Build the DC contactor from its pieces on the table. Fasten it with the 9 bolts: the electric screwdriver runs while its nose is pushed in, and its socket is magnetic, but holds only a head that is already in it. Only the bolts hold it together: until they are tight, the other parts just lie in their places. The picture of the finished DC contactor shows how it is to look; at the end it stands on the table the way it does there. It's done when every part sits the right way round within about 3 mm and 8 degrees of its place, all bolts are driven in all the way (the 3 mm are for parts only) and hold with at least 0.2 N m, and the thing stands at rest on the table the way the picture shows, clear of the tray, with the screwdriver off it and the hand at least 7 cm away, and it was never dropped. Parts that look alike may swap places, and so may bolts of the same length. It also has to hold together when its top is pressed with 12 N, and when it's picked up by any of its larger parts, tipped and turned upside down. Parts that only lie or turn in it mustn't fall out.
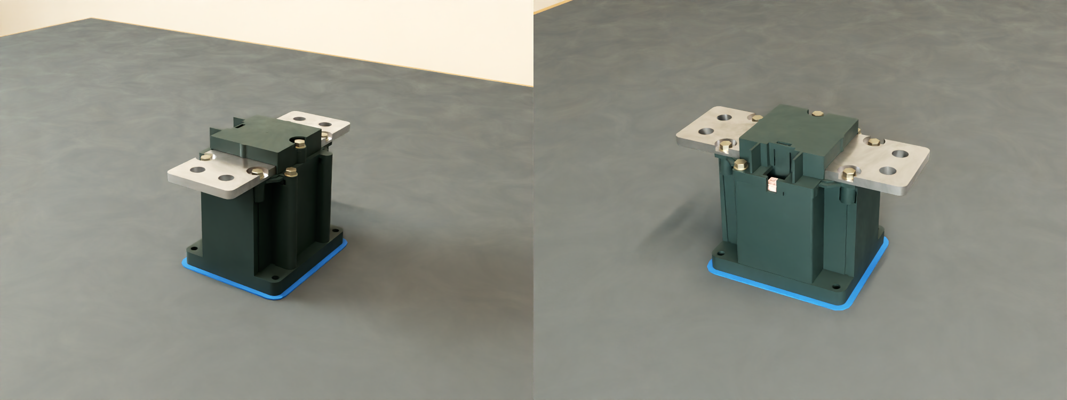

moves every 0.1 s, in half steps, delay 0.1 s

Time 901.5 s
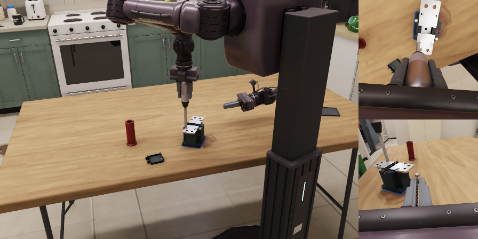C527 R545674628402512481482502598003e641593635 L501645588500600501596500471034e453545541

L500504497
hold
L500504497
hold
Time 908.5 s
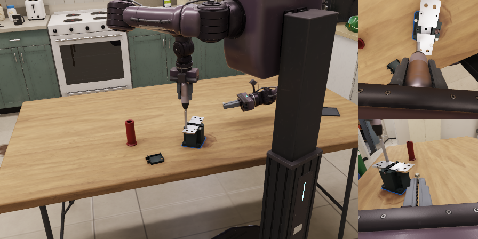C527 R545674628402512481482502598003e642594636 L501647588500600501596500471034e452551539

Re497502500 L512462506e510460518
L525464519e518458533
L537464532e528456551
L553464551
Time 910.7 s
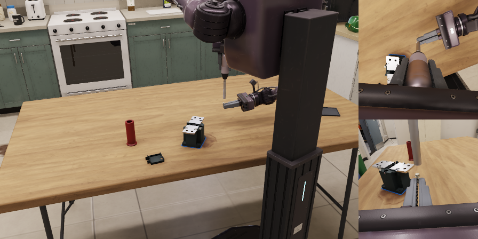C527 R546674628402512481482502598003e642594636 L547629629500600501596500471034e495536581

hold
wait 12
L499502496
L498510494
L494514492
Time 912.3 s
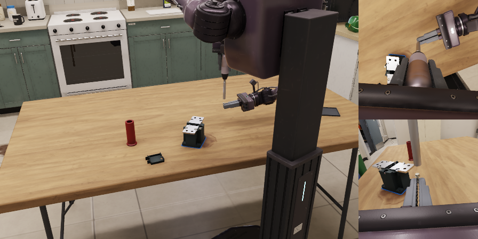C527 R546674628402512481482502598003e642594636 L547630629500600501596500471034e495536581

L494514492
R500496497 L495510493
L498506494
L499504496
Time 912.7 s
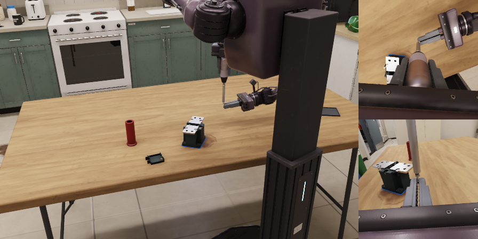C527 R546674628402512482482502598003e642594636 L545634628500600501596500471034e494538581

hold
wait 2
L498500497
L499500496
hold
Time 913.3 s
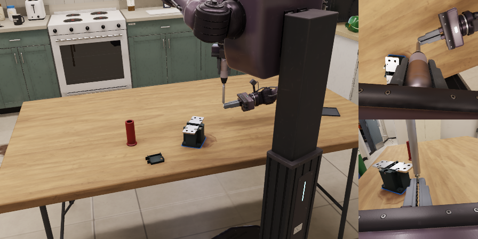C527 R546674628403513482482502598003e643594636 L545634628500600501596500471034e493539581

L501498494
hold
L502498496
hold
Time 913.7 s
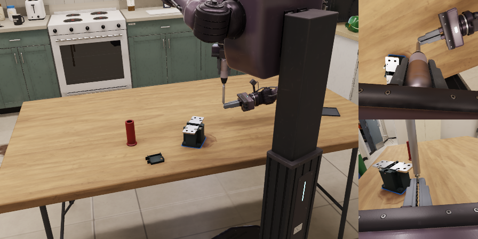C527 R546674628403512481481502598003e642593636 L546634628500600501596501471034e493539581

L499500498500502500500
L499500498500514500500
L498500497500530500500
L498500497500536500500
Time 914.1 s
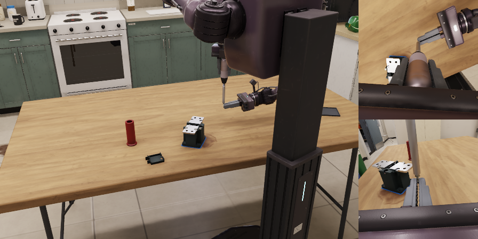C527 R546674628403512482482502598003e642593636 L546634628500600501593500464034e494538581

L498500497500538500500
L498500497501538502500e510486500
L499500496501538502500
L499500496501536502500
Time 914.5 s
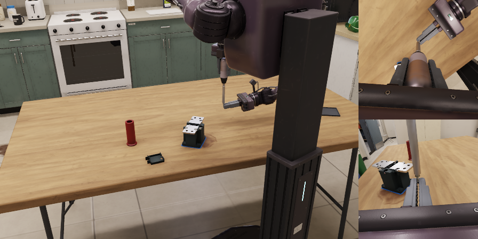C527 R546674628403513481482502598003e642594636 L545634628500600501579500438034e494536581

L500502497500536500500
L499502498500538500500
L500502497500538500500
L499500496501536502500e511486502
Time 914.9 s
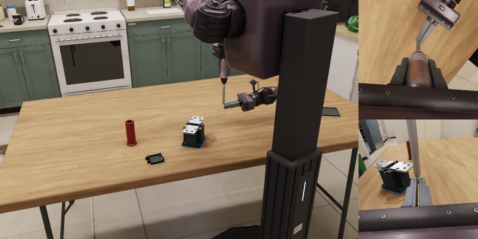C527 R546674628403513482482502598003e643593636 L546635628501600501558500418034e496534581

L498500497501536502500
L498500497500538500500
L498502497500538500500
L498502497501536502500
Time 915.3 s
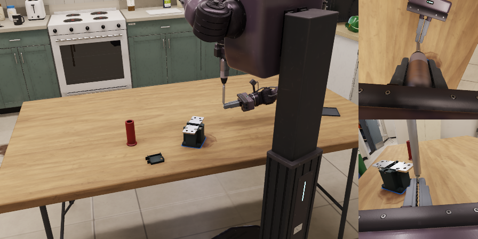C527 R546674628403513481482502598003e642593636 L546634628501600500532500405034e497531581

L498502497501536502500
L499502496501538502500e514488500
L499502496501536502500
L498500497501522502500
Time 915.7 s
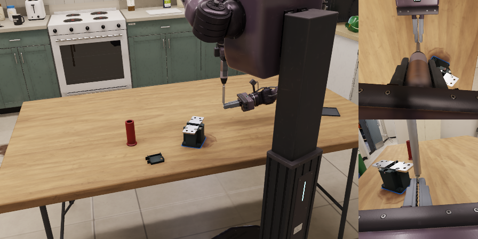C527 R546675628403513482482502598003e642593636 L546635628501600501503501400034e498528580

R499494498500500503500
L498502497500500500500
R499496496 L498502497500500500500
hold
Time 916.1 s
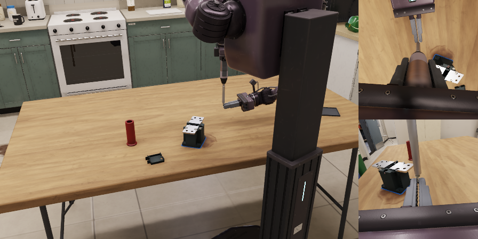C527 R546674628403512482482502598003e642594636 L545635628501600501497501400034e499527580

hold
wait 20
L499496496
L501490494
L502492496
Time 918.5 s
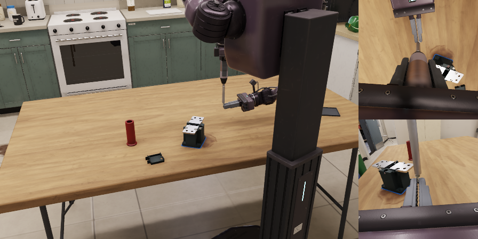C527 R545674628402512482482502598003e642594636 L545634628501600500496500400034e499527580

L504494495
L502496496
L499498498
R500500497
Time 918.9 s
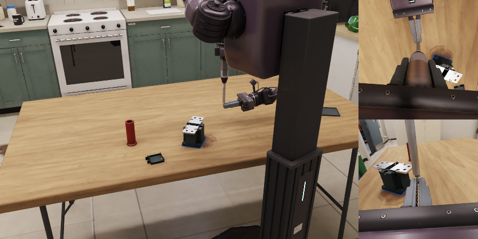C527 R545674628402511482482502598003e642594636 L546634628501600501497501400034e499527580

hold
hold
L501496494
hold
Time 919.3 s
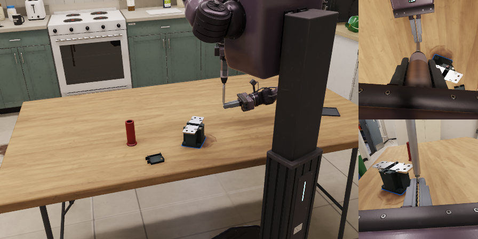C527 R546674628402512482482502598003e642594636 L546634628501600501497501400034e499527580

L502498496
hold
L500498500
hold
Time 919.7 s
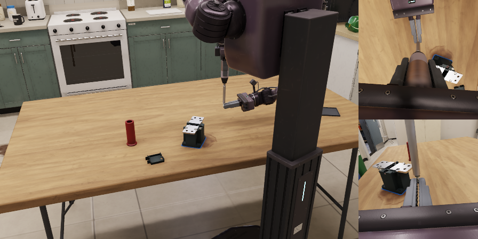C527 R546674628402512481482502598003e642594636 L546634628501600501497501400034e499527580

L498496497
L498496494500488500500
L499498496500472500500
L501498494500464500500
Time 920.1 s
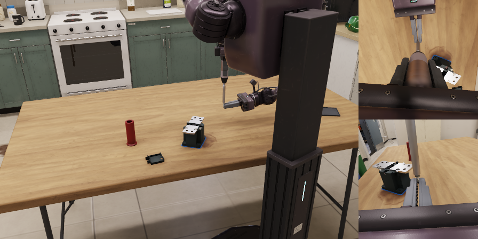C527 R546674628402512482482502598003e642594636 L546634628501600500504500400034e499527580

L501498494500464500500
L499498496500464500500e498508504
L499498496500462500500
L499498496500462500500
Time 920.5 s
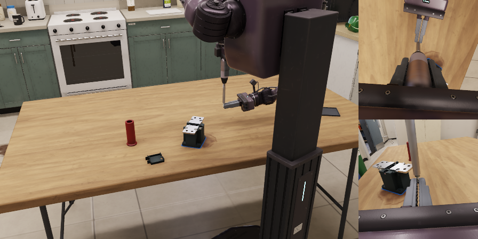C527 R546674628402512481482502598003e642594636 L546634628501600501532501405034e497530580

L500498497500462500500
L500498497499464498500
L500500497500464500500
L500498497500462500500
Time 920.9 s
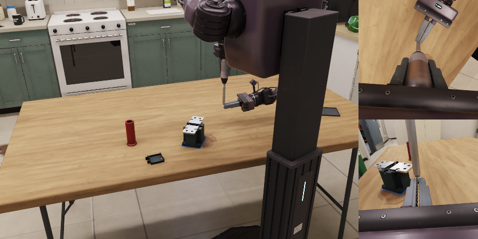C527 R546674628402512481482502598003e642594636 L546634628500600501558501418034e496533581

L499496496500462500500e498508501
L499496496500464500500
L499498496500464500500
L500498497499462498500
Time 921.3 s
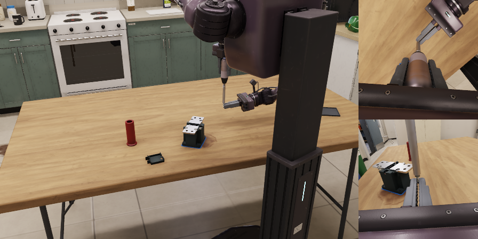C527 R546674628402512481481502598003e642594636 L546634628500600501579501438034e495535581

L500498497499462498500
L499498496500464500500
L499498496500464500500
L499498496500474500500
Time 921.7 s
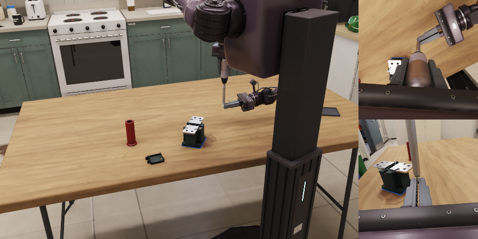C527 R546674628402512481482502598003e642594636 L546634628500600501593501463034e494538582

hold
L499496496
hold
hold
hold
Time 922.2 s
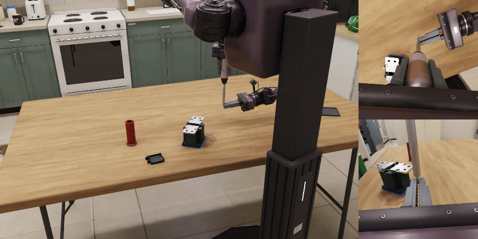C527 R546674628402511481482502598003e642594636 L546635628500600501596501471034e494539582

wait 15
R500500497502500499514
R500500497502500499511
hold
hold
hold
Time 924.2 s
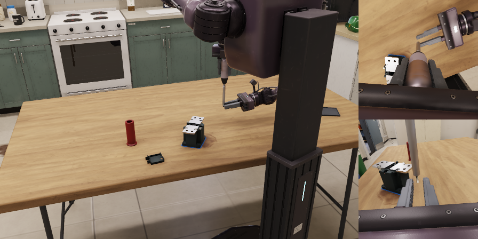C527 R546674628402512482482501598016e642594636 L546634628500600501596501471034e494539582

hold
hold
hold
hold
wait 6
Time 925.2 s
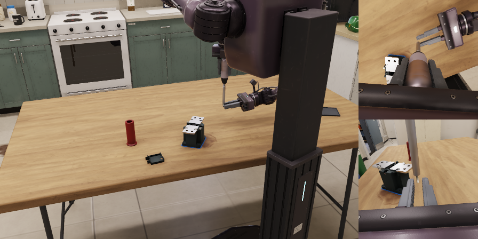C527 R546674628402512482482501598014e642594636 L546634628500600501596501471034e494539582

hold
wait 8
R500500497
R506500498
R513498501
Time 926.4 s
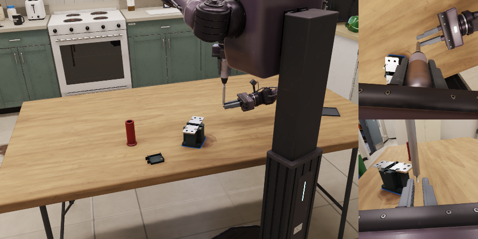C527 R546674628402512482482501598014e642594636 L546634628500600501596501471034e494539582

R525500504499500498500
R539502507499500496497
R556504514502500489507 L499498496
R571506521505500482500 L495498493
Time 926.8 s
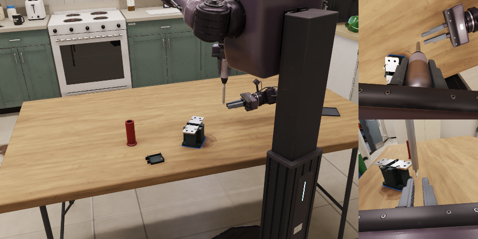C527 R551675629403513482482502598014e645592635 L546634628500600501596501471034e494539582

R581510529503498473500 L484498487e487494492
R586514533503498466500 L469498480
R590514535505500462500e558430492 L454498473
R592512534506500459500 L445500467
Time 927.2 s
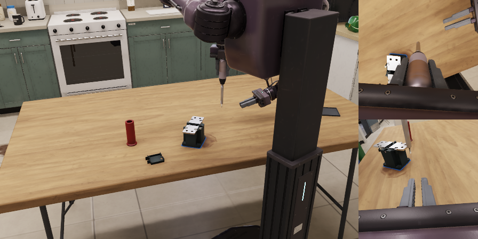C527 R569677636407532482482503598011e654579637 L543635626499600501596501471034e490538580

R597510535506498457500 L442498462
R597512537506498457500 L442498462e452492466
R597514537505500458500 L442498465
R596514536505500458500 L441498468
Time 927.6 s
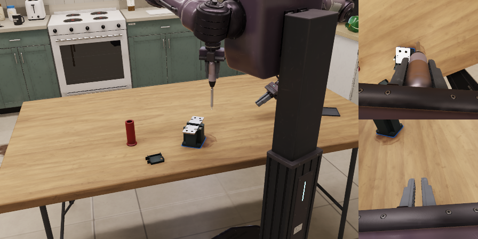C527 R590680644422561484483505598011e666565632 L530635619500600501596501471034e479537573

R593514535506500457500 L441500468
R593514535508500455500 L440502466e461494459
R594514534508502455500 L444504468
R597512535506502457500 L454504473
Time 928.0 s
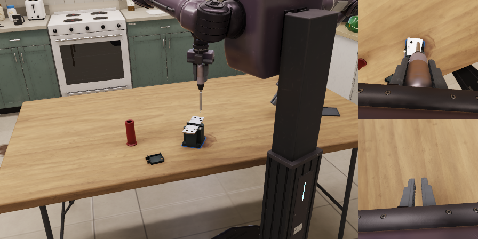C527 R612684652446583487485506599011e672559627 L517636613500600501596501471034e469536563

R598510536506500457500 L466506480
R598508539509500457500 L479508488
R599506541509502457500 L490508492
R601504544509502457500 L495506493
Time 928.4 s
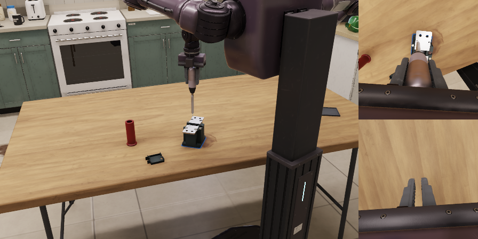C527 R634686659475597492488506599011e673558626 L509638609500600501596501471034e464537558

R603504543509502457500
R603502540509502457500
R598506536509502460500
R589512533508502463500
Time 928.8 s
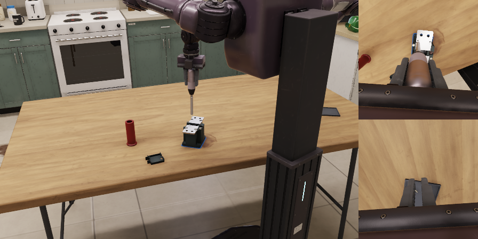C527 R657687669507600497491503600011e671559628 L508639609499600501596501471034e464538558

R570520527508500470500
R548528520507500478500 L499496498502500499500
R527530511505500487500
R514528502503500493500
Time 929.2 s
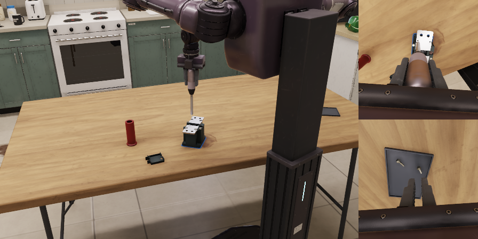C527 R673692675529596501493501600011e666563633 L508639609500600501596501471034e464538557

R506520498
R502512499
hold
hold
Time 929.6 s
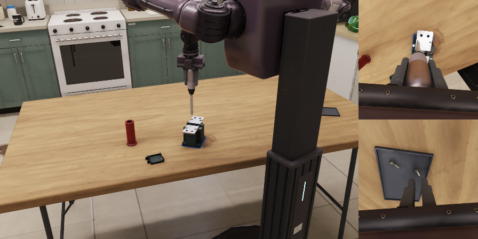C527 R675697675532595502493500600011e662566635 L508639609500600501596500471034e463538557

hold
hold
hold
hold
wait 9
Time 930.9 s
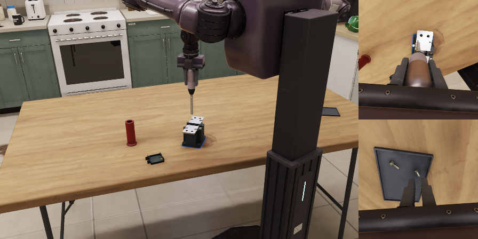C527 R675697675532595502493500600011e662567635 L508639609500600501596500471034e463538557

hold
hold
hold
hold
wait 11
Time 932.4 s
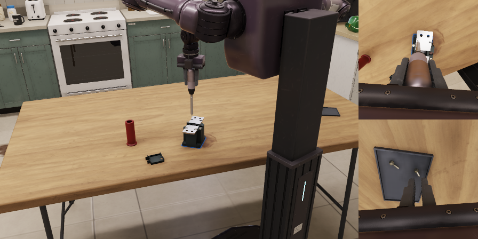C527 R675697675532595502493500600011e662567635 L508639609500600501596500471034e463538557

hold
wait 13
R500500497 L499498496
R502506496 L499502498
R504510495 L499504498
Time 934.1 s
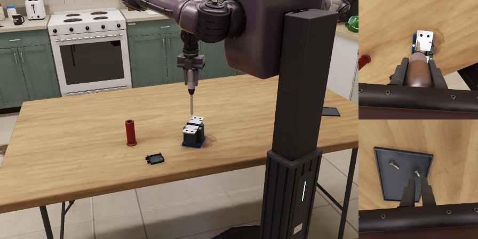C527 R675697675532595502493500600011e662567635 L508639609500600501596500471034e463538557

R503514498502500499500 L499506498
R503514498 L499508498
R503514498 L500508497e506500508
R502510496 L500506497
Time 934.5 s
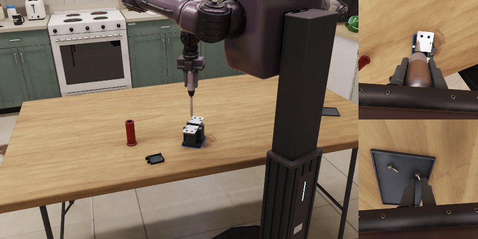C527 R676701675532595503493500600011e660569636 L508641609500600501596500471034e464539558

R499504496 L500502497
L499500496
L499500496
hold
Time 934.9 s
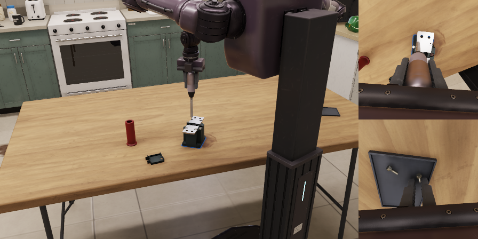C527 R676702675532595503493500600010e659570637 L508642609500600501596500471034e464539558

L500500497
hold
hold
L499498498
hold
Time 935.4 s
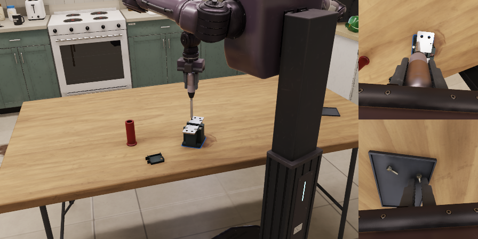C527 R676702675532595503493500600011e659570637 L508643609500600501596501471034e464539559

hold
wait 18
R499498498500500500489
hold
hold
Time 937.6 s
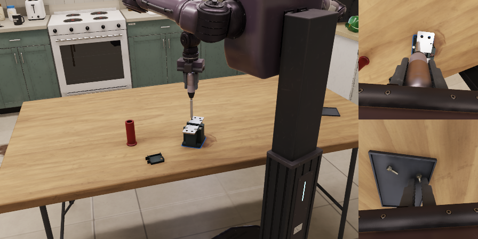C527 R676702675532595503493500600011e659570637 L508643609500600501596500471034e464539559

hold
hold
R500498497
hold
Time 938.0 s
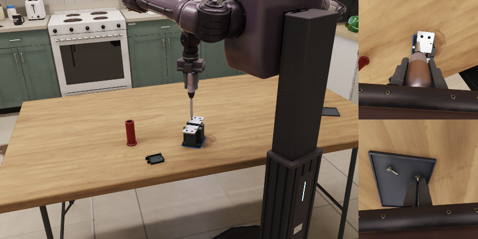C527 R676702675532595503493500600003e659570637 L508643609500600501596500471034e464539559

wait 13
L500498497
L502502496
L501506494
L501506494
L501504494
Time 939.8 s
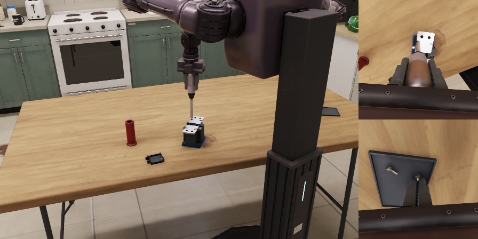C527 R676702675532595503493500600003e659570637 L508644609500600502596501471034e464540559

L499504496
L500504497
hold
hold
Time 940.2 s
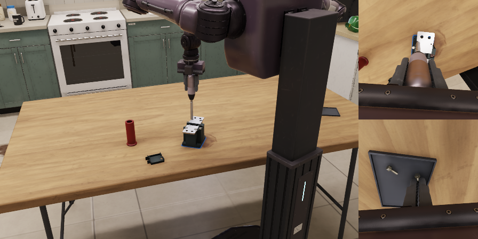C527 R676702675532595503493500600003e659570637 L508645609500600502596501471034e464541559

hold
hold
Le487544492
R500496497 L499504496
R500490497
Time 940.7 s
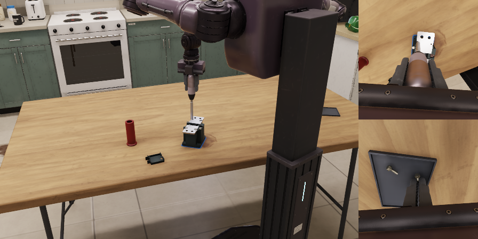C527 R676702675532595503493500600003e659570637 L508645609499600501596501471034e463544559

R500482497
R498474497
R489468495500500503500
R473462489499500508500
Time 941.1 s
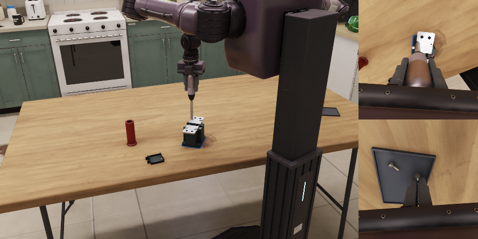C527 R676699675532595503492500600003e661568636 L508646609500600501596501471034e462546558

R453462482496500515500
R437470476495498521500 L500504497
R422480469496498525500
R408486462495500531500
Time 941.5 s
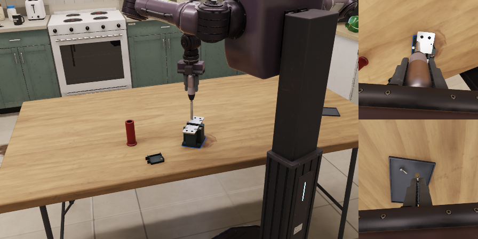C527 R667692672522598501492501600003e667562631 L508646609500600501596501471034e462546558

R400488458494500533500
R397490454494498533500
R399490453494498533500
R401486457494498533500
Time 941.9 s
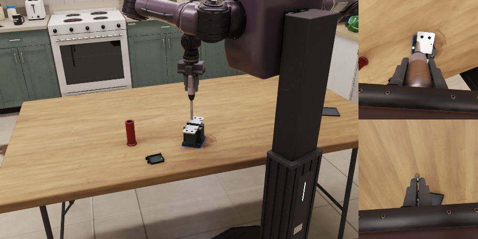C527 R645689663498600497490503600003e671559628 L508646609500600501596501471034e463546558

R401484459494498533500
R399486461494498533500 L499504496
R401486459494498533500
R402484461496498532500
